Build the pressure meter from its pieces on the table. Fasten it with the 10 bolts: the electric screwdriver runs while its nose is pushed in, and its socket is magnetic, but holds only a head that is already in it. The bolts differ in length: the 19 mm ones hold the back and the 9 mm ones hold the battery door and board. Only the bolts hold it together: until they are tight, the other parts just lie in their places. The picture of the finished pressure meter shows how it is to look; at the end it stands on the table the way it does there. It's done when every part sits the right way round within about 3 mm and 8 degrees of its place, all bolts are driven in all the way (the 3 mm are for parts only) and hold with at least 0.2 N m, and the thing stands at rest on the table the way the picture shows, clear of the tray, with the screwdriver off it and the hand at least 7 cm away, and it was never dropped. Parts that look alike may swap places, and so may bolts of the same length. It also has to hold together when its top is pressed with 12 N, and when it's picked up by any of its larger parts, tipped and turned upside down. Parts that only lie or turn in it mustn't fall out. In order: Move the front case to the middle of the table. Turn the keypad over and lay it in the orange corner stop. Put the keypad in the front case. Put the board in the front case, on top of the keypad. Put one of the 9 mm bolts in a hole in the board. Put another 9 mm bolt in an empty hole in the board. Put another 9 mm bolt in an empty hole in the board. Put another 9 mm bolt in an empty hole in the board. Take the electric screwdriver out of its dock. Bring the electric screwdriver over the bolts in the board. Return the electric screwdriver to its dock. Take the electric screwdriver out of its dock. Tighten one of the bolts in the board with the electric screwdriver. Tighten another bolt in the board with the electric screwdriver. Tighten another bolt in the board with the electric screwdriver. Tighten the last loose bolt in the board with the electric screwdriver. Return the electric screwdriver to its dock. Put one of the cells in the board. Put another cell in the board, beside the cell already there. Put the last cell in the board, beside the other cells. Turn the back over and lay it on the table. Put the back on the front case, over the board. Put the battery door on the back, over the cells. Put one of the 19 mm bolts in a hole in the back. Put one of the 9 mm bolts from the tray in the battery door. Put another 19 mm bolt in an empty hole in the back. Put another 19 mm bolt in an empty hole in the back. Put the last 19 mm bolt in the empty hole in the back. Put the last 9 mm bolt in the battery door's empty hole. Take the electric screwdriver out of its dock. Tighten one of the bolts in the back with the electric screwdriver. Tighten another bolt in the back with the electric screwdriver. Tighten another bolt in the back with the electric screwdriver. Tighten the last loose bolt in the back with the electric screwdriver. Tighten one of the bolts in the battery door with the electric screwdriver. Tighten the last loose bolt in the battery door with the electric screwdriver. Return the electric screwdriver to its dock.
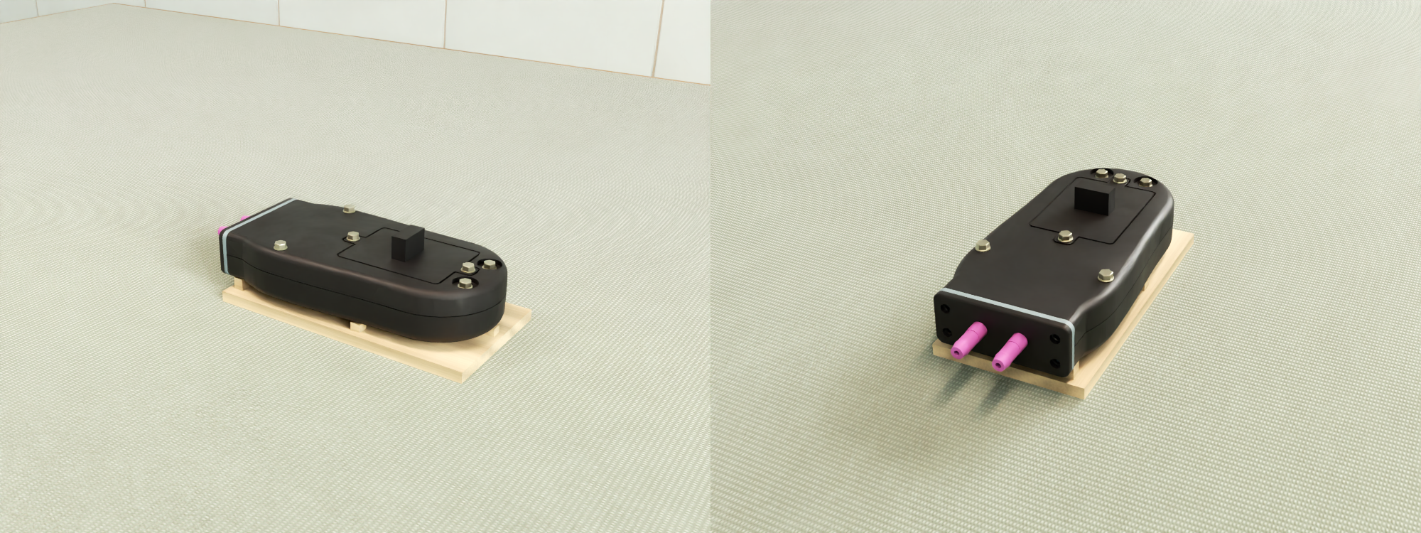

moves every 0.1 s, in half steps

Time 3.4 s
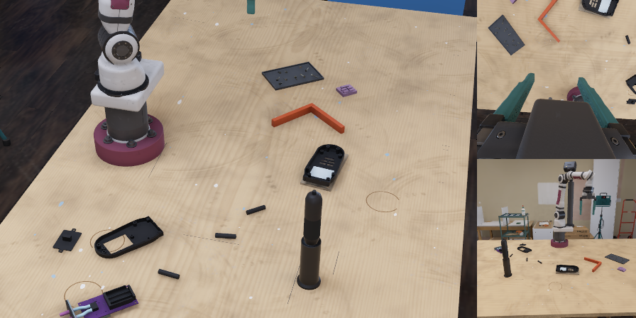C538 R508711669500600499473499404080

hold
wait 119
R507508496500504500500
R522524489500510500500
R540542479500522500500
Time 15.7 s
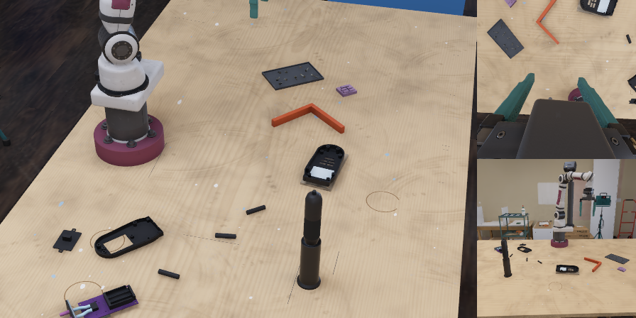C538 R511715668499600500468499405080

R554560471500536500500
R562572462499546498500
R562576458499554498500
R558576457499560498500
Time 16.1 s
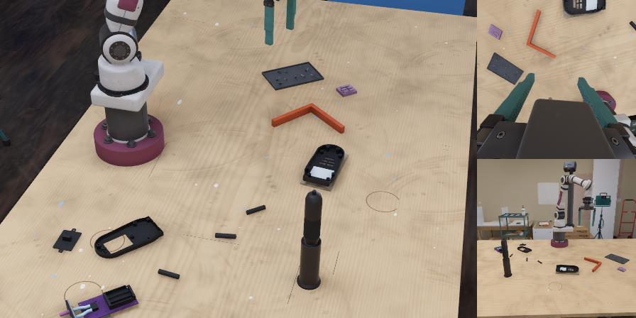C538 R523730660498600500438499422080

R555574454499562498500
R551574449499562498500
R549574447499562496500
R546574446497564497500
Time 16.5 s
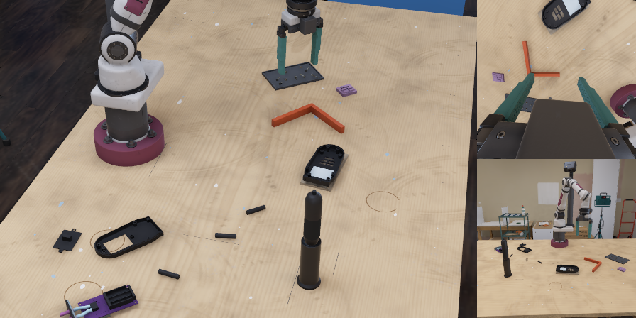C538 R533745650498600501410499456080

R544572447497564499500
R542572445499562498500
R541574443499562496500
R540576441499560496500
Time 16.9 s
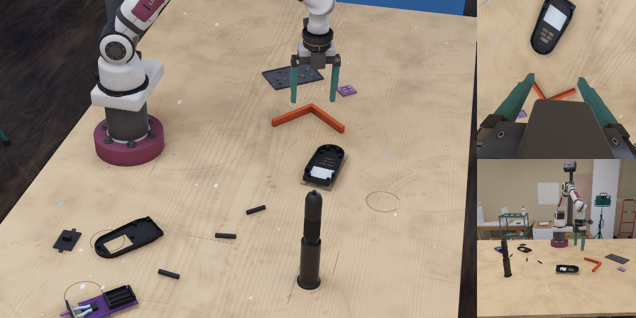C538 R542761638498600501400498500080

R537578438499558496500
R534576439497550497500
R532568448497540499500
R528560462499528498500
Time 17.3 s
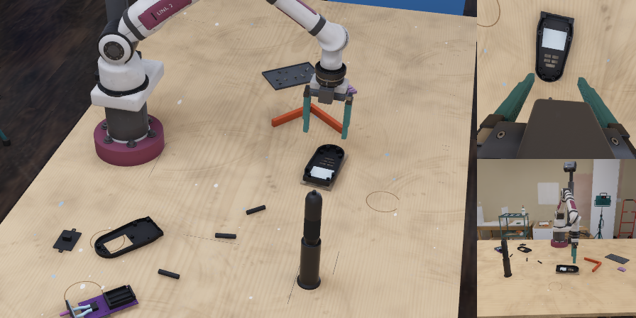C538 R549776627498600501406498533080

R518550478499518496500
R509536489499510496500
hold
R502504499
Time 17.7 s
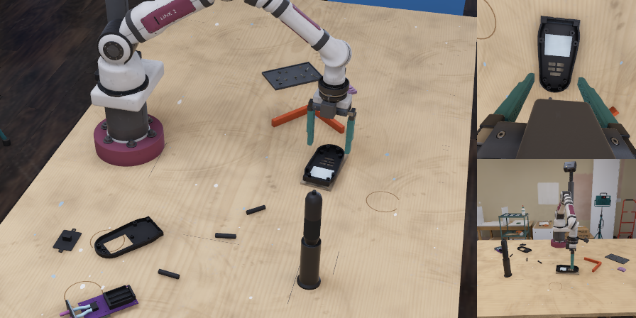C538 R551782625500600501408499539080

hold
hold
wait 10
R500502500
R503514501498500501500
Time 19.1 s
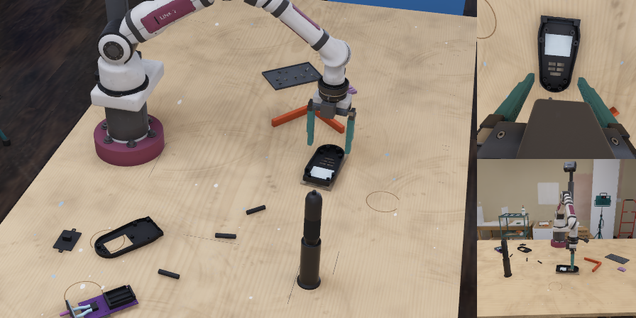C538 R551783625500600501408500539080

R505526503
R505530503
R503526501
R500522500
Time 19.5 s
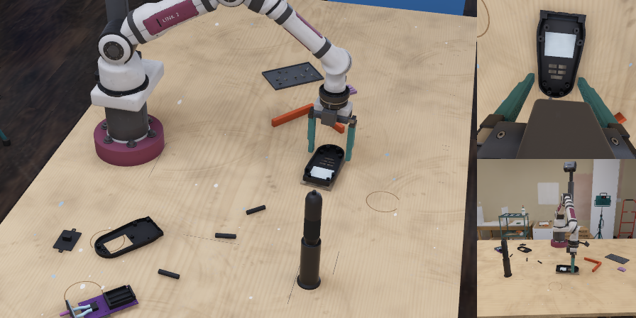C538 R551789626499600500408499539080

R500518500
R500512500
R500506500500500500460
R500502500500500500460
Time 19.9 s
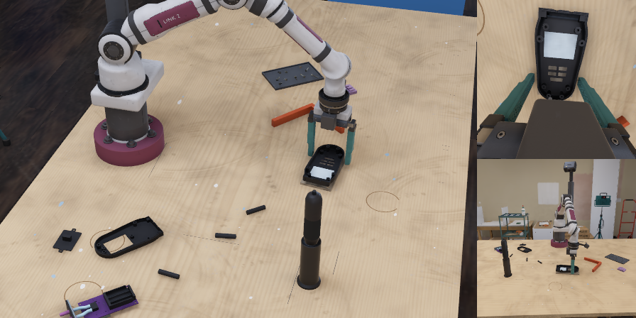C538 R551791626499600500408499539080

R500500500500500500460
R500500500500500500460
R500500500500500500490
R500500500500500500490
R500500500500500500490
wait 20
R500498500
R498482501500496500500
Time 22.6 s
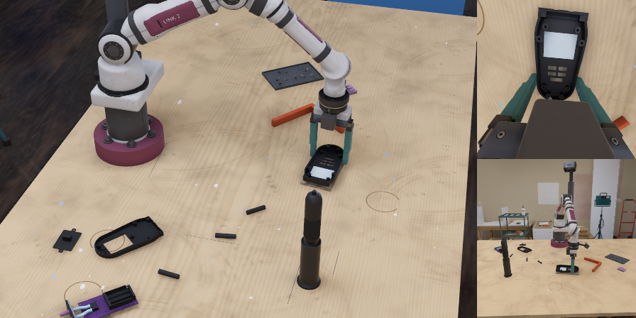C538 R551791626499600500408499539069

R496462501500490500500
R471460501500474500500
R439470498500456500500
R420482500501448502500
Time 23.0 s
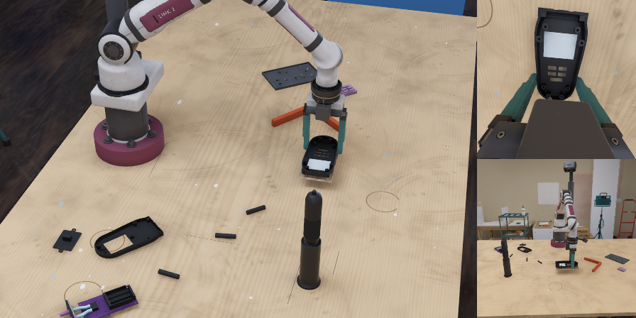C538 R545784626501600500402501521069

R421490501499446504500
R423496503499444504500
R426500504499442503500
R428502504499442503500
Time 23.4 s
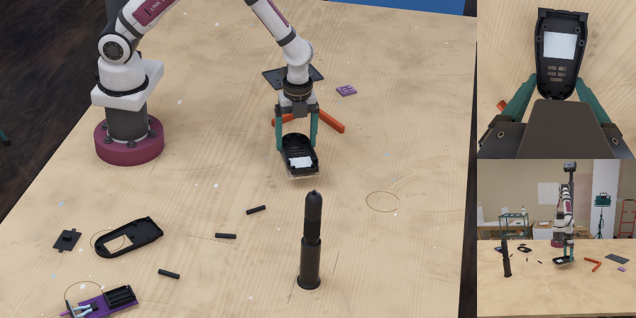C538 R529782626501600500402501481069

R428504504499444503500
R424508505501446502500
R425512507501448502500
R439520506499458504500
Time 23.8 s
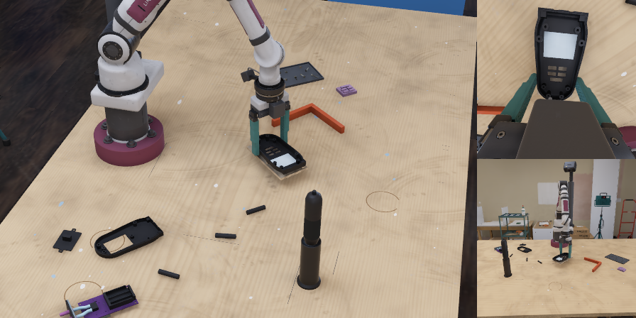C538 R514784627501600500417501444069

R459528504499470503500
R478532503501482502500
R492528502
R500516500
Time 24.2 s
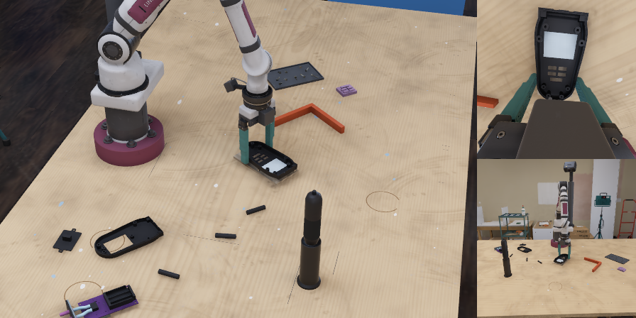C538 R508790627499600500426499432069

R499506498497500499514
hold
R500500500500500500500
hold
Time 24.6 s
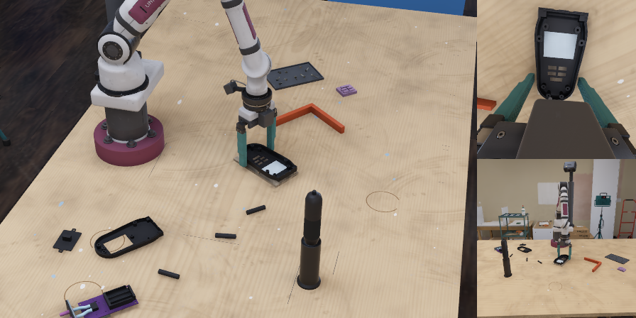C538 R508791627500600499426499432080

hold
hold
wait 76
R502490499499498498500
R501468497498492492500
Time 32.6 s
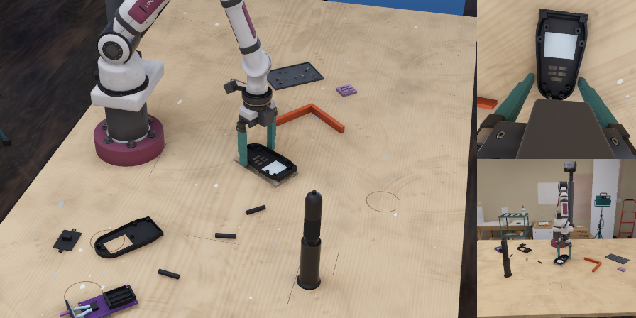C538 R508789627501600499427500432080

R506450500495482485500
R519450509494464481500
R533462517492450481500
R541476523490442482500
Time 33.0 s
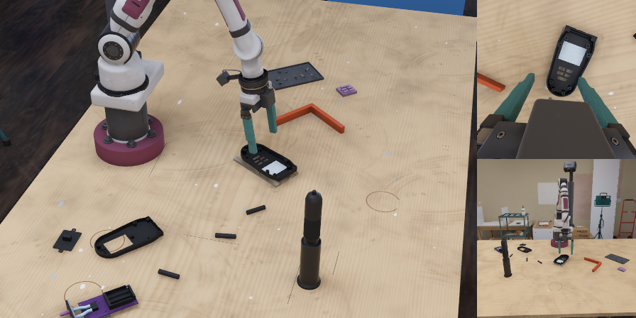C538 R513780629515599496450504414080

R544484528488440483470
R545488530487442485500
R543492531487442485500
R540496529487442485500
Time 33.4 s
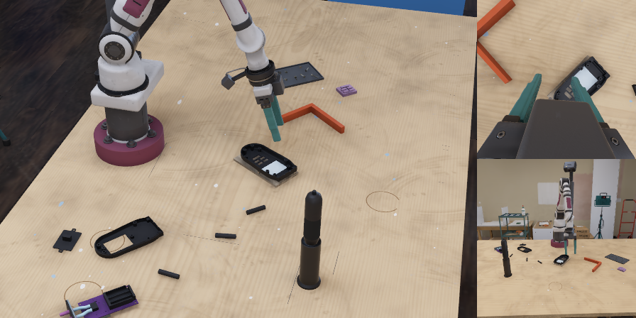C538 R522778635527596496491499400050

R538494528485442486500
R538492528483442486500
R536492529483444486500
R533494532481444487500
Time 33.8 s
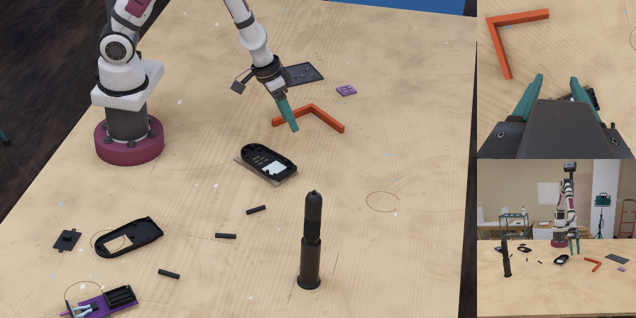C538 R530777641537593498531485406050

R531496532481444487500
R532498534479444486500
R530498535479444486500
R527498533476446484500
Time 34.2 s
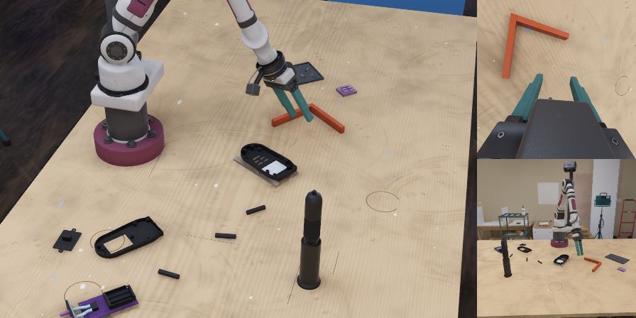C538 R537776647546589502564468430050

R527500533474446485500
R525500534474446485500
R525498534474446485500
R525500534474446483500
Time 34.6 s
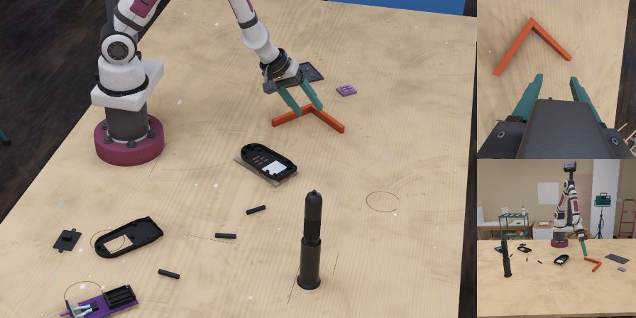C538 R542776654554584505580450467050

R525500534472448484500
R527500533472450484500
R528500535472450484500
R526500538469448482500
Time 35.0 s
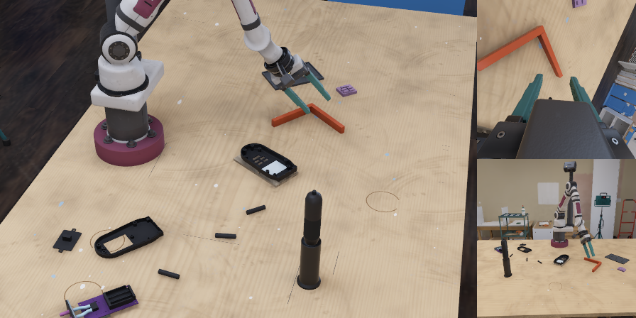C538 R548776661561578509578438509050

R524500538469450482500
R524500538469450480500
R523500539469450480500
R522502537468452478500
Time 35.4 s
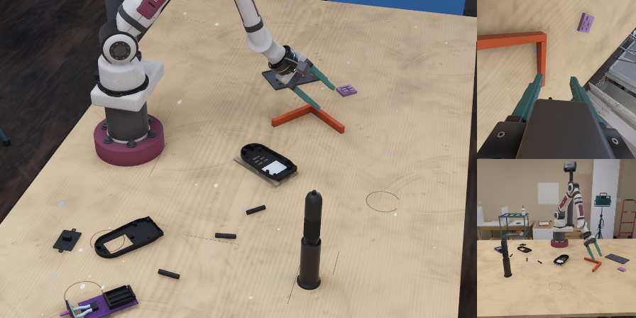C538 R553776670567572515558435549050

R522502537466454479500
R520500538466454479500
R519500540466454477500
R520502544465454475500
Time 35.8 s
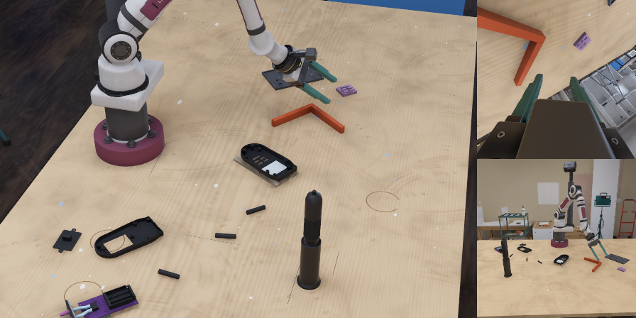C538 R557776678572566521527445579050

R518506545465456475500
R517506547465458475500
R515504550465458475500
R516504552466458473500
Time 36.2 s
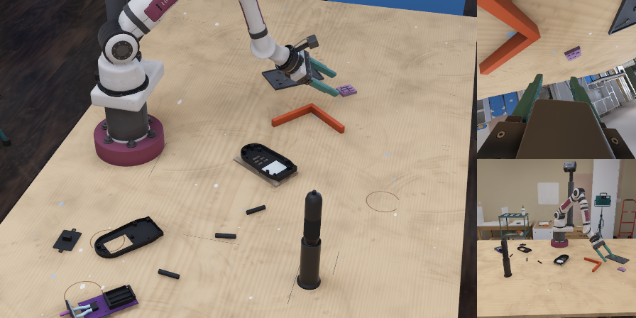C538 R561777688576559528491467594050

R519506555466458471500
R518508559466460471500
R515514556469464474500
R511524541477474480500
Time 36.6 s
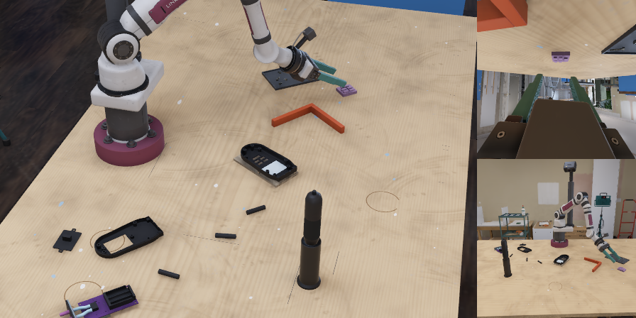C538 R564780700578551536461494592050

R507526523486484488500
R503516510
hold
hold
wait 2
